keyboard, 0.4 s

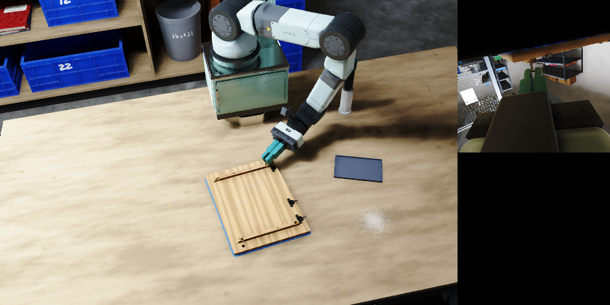R 51 1123 1075, -70 27 -66, 69 0 -73, 6. Camera 1173, -5 71 70, 100 6 0

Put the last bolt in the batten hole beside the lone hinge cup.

> f3 x6
